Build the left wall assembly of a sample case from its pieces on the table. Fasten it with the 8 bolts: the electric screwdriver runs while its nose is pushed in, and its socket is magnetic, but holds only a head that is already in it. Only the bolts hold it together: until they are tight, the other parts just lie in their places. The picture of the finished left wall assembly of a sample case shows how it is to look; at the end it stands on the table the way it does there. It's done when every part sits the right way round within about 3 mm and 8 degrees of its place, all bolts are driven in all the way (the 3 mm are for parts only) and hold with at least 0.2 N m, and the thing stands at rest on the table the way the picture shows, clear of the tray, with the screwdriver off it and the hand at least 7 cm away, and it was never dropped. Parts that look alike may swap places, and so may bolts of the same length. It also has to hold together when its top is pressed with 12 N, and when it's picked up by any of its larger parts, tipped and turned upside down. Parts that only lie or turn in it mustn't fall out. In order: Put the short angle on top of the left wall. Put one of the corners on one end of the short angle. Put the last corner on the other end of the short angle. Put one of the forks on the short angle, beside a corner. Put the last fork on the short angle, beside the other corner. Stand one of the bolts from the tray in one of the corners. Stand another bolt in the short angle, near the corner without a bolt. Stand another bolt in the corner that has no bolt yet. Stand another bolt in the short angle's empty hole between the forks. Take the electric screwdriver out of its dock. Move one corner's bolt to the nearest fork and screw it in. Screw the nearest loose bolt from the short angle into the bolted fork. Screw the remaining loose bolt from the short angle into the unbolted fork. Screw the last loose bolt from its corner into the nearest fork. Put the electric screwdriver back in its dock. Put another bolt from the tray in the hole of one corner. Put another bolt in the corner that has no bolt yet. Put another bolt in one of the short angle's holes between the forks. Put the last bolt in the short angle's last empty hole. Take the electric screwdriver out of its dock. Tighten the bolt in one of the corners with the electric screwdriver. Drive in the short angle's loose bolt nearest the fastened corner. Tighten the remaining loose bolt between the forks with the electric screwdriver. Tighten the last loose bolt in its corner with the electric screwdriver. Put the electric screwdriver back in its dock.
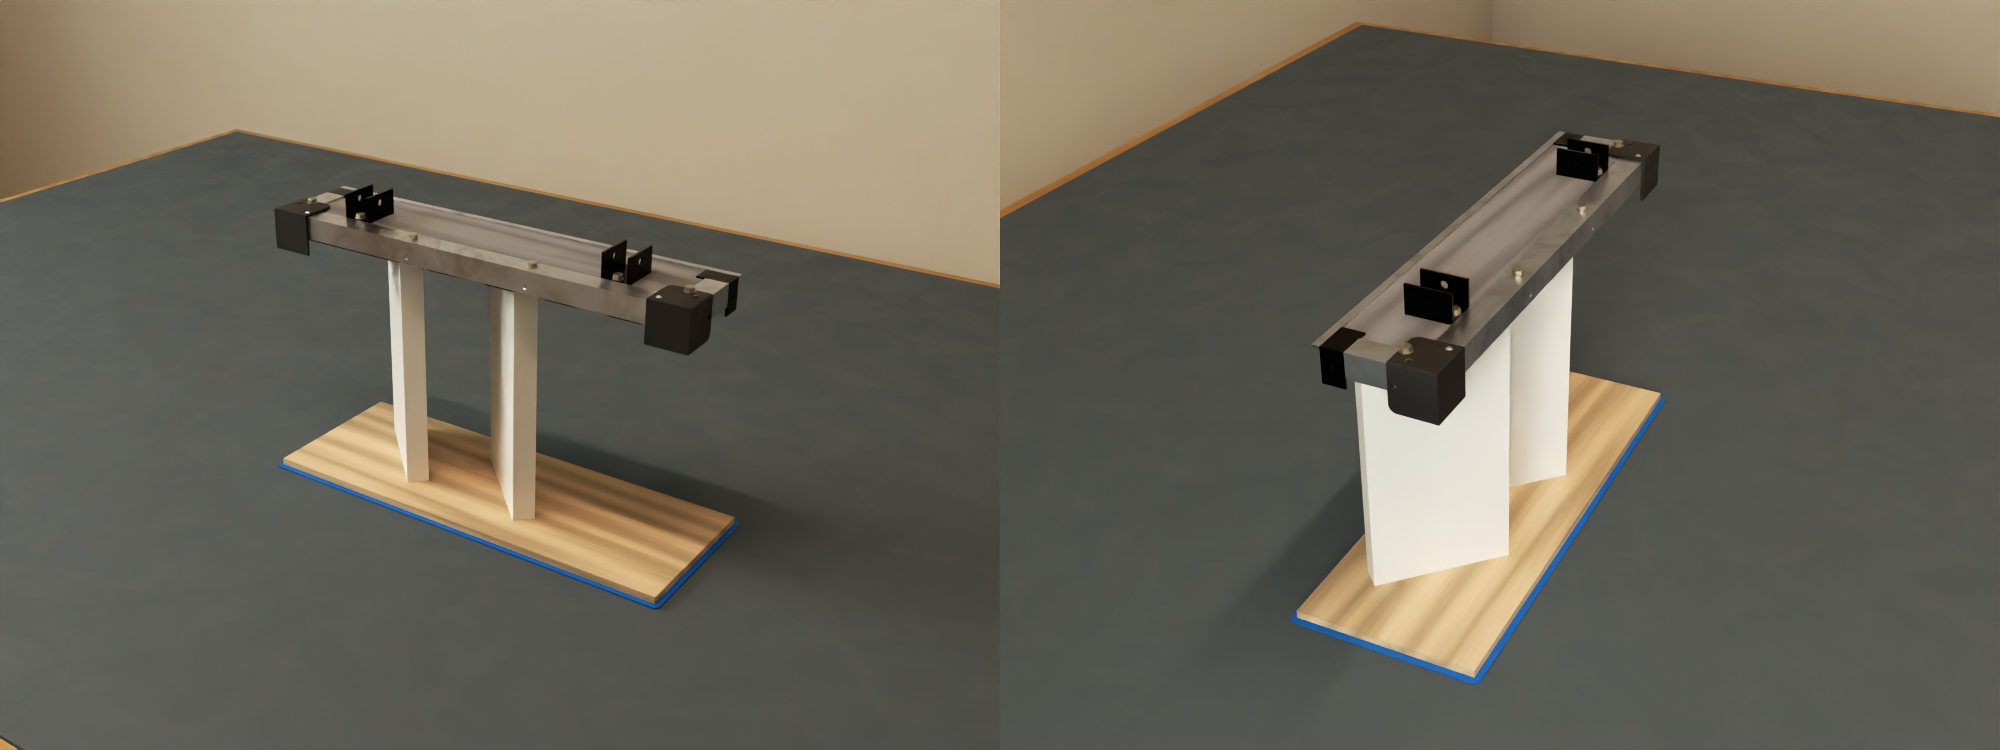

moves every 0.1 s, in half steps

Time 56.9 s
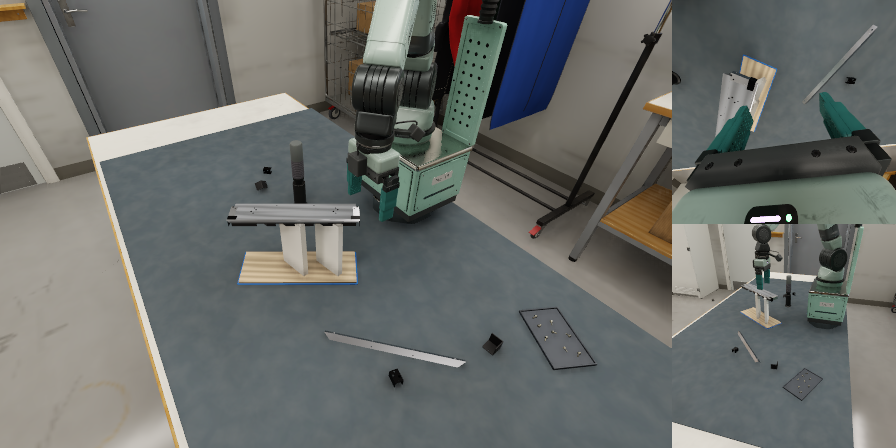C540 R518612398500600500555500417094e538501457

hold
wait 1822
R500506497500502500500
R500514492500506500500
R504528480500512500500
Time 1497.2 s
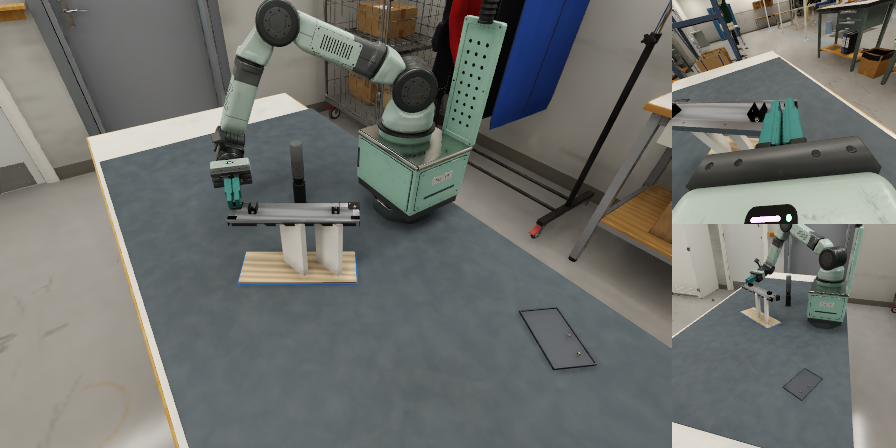C540 R441628420523519405403500476006e467547490

hold
hold
hold
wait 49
R500504500500500500515
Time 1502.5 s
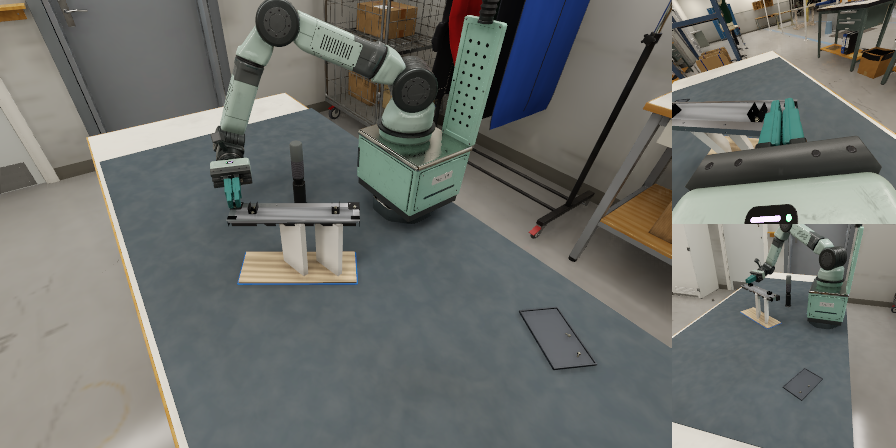C540 R441628420523519405403500476006e467547490

R500504500500500500503
hold
R500502500
hold
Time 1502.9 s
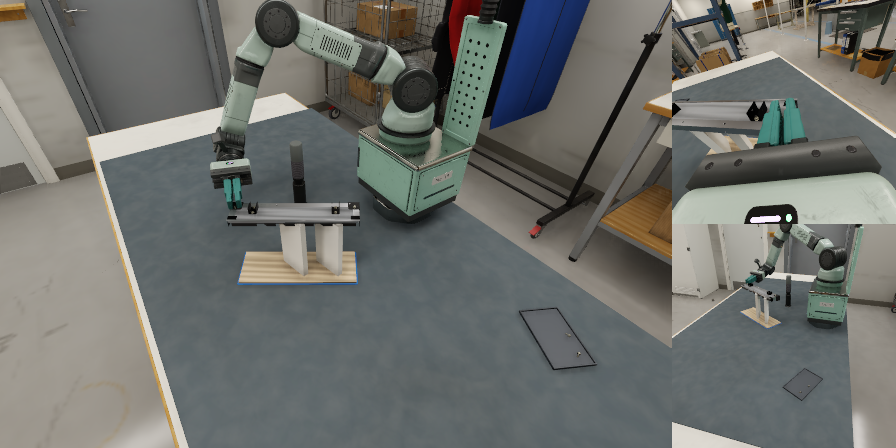C540 R441629420523519405403500476008e467547490

hold
hold
hold
hold
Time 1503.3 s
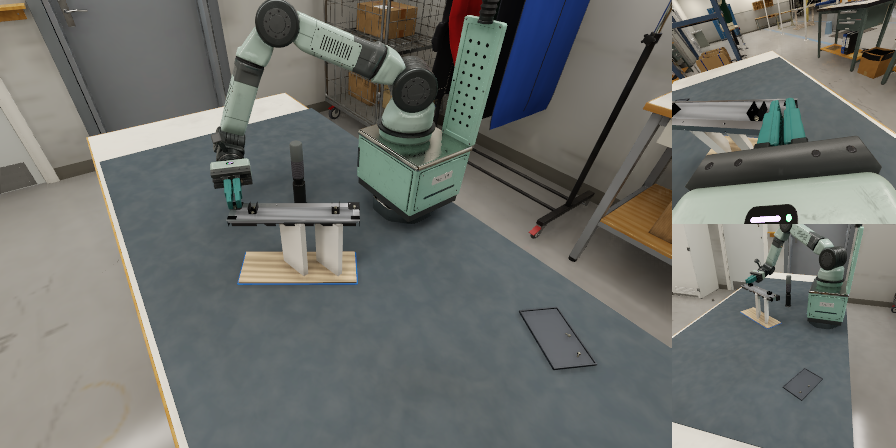C540 R441629420523519405403500476008e467547490

hold
hold
hold
hold
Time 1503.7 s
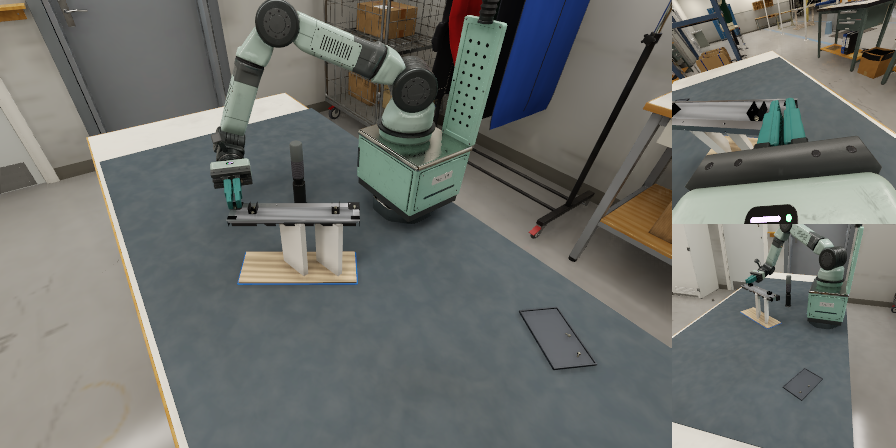C540 R441629420523519405403500476008e467547490

hold
hold
hold
hold
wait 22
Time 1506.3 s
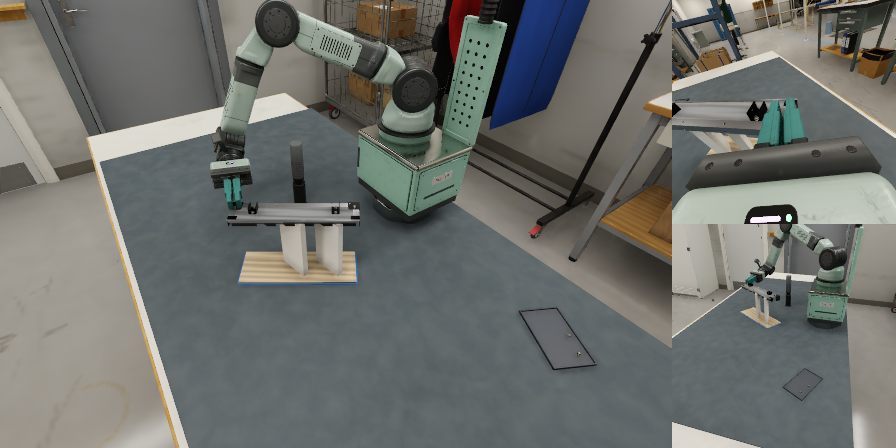C540 R441629420523519405403500476008e467547490

hold
hold
hold
hold
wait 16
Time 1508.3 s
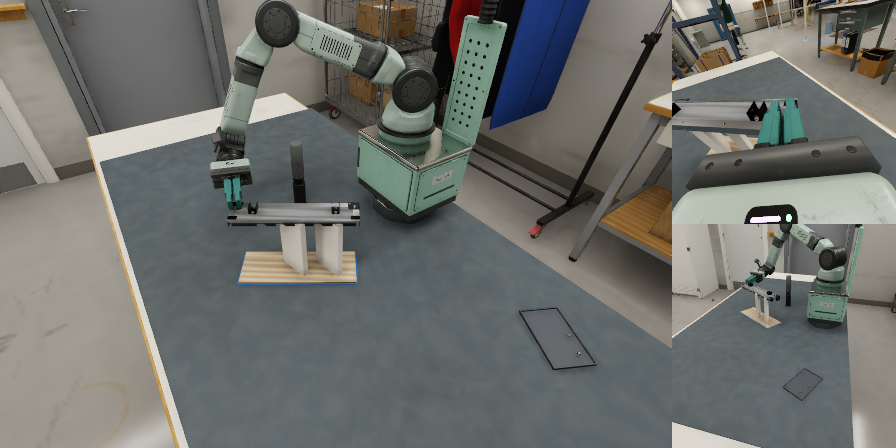C540 R441629420523519405403500476008e467547490

hold
hold
hold
hold
hold
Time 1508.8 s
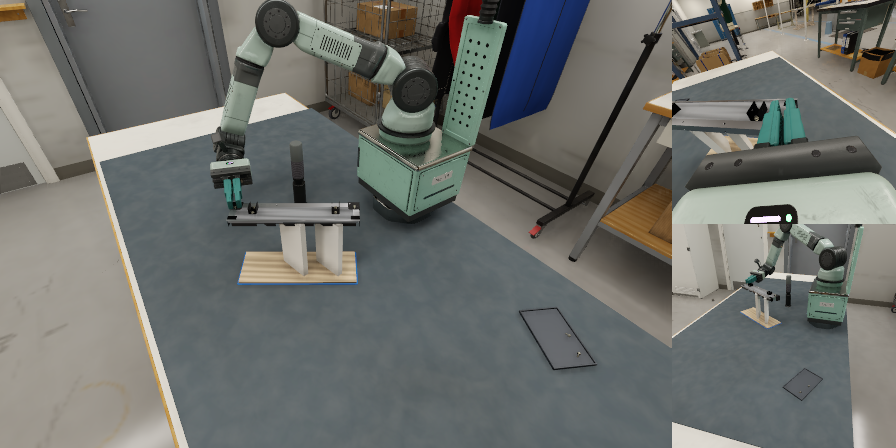C540 R441629420523519405403500476008e467547490

hold
hold
hold
hold
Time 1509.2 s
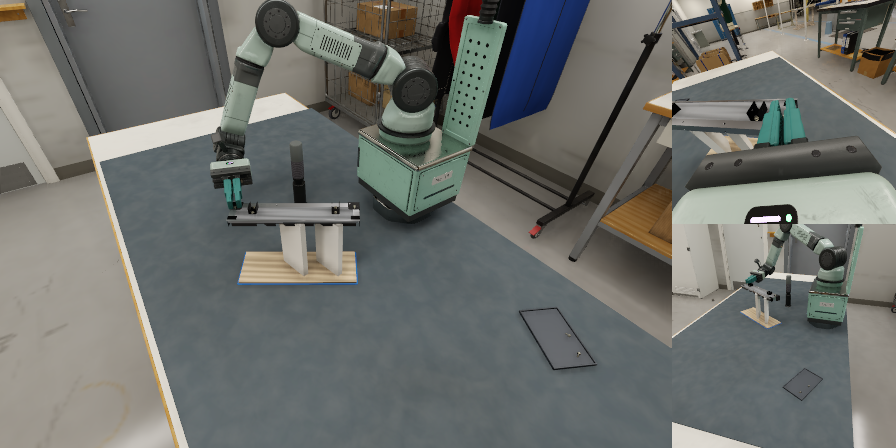C540 R441629420523519405403500476008e467547490

hold
hold
hold
hold
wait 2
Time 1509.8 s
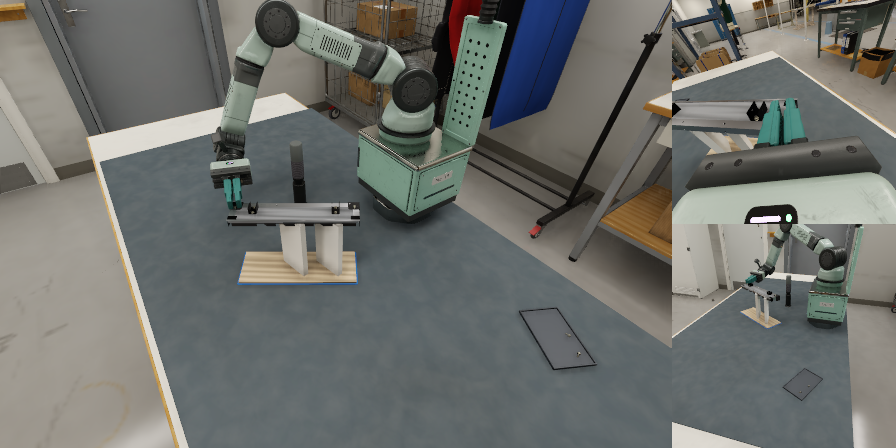C540 R441629420523519405403500476008e467547490

hold
hold
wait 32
R500498500
R500490503
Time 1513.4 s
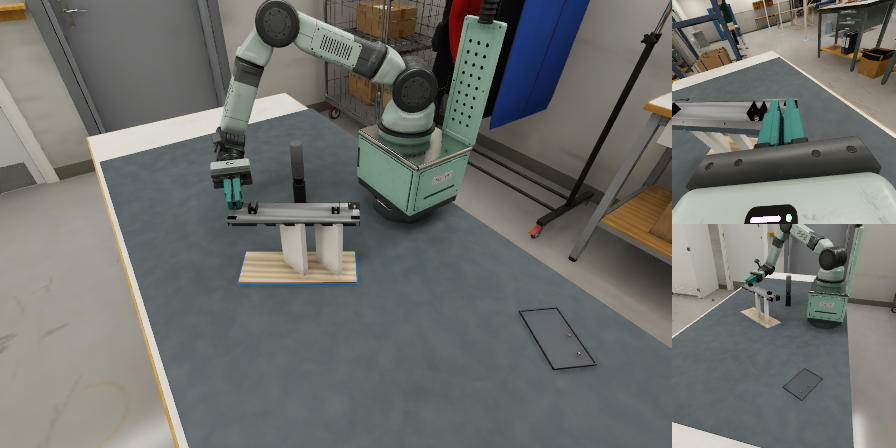C540 R441629420523519405403500476008e467547490

R503478503503500500500
R515464502501498501500
R537456496503496503500
R570458485504492507500e536438483
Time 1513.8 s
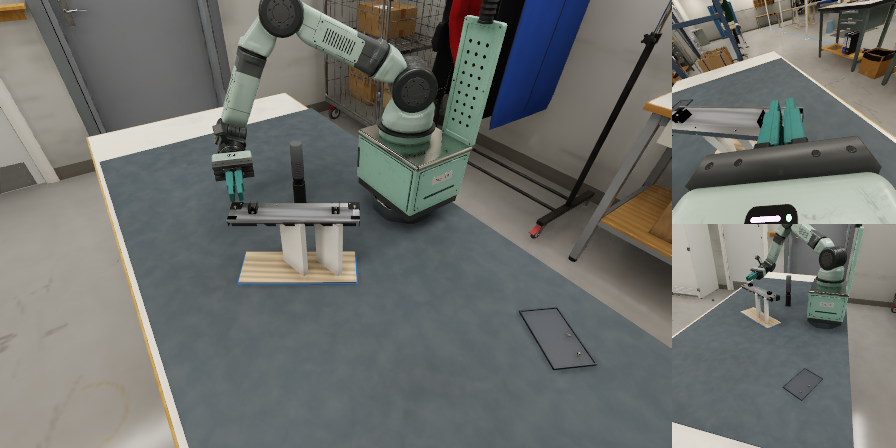C540 R445623420524521405403499475008e470540490

R596464470504486510500
R607474457505482514500
R602482451503480516492
R603488444505478517500
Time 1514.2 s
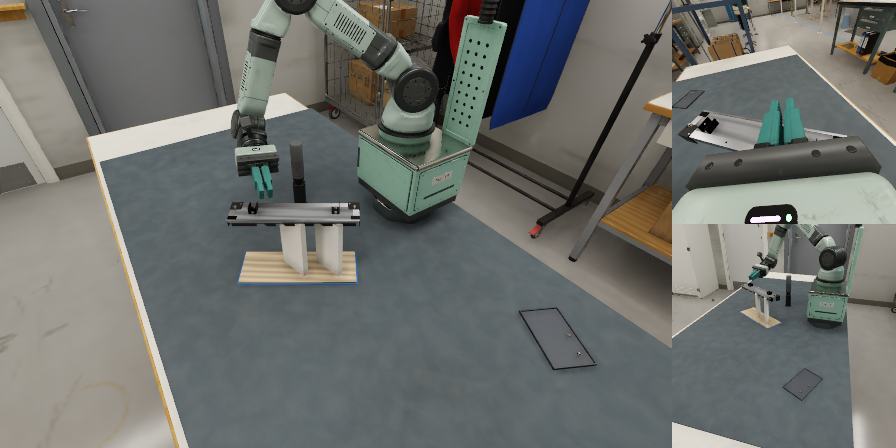C540 R465617412532526409407491465008e478529484

R603492444506478519500
R601494444506478519500
R602496443506476519500
R601500444505474520500
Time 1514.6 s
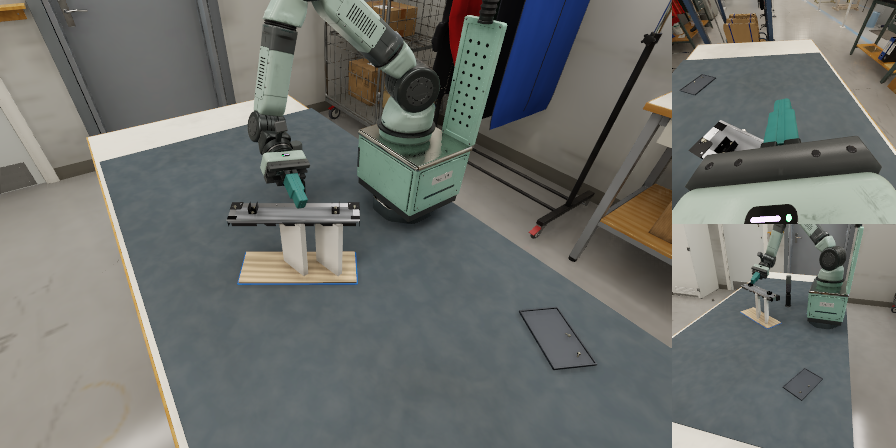C540 R486616401542534416415481450000e486522476

R603502444503474521500
R602508446503474521500
R602512449503472521500
R602514451503472521500
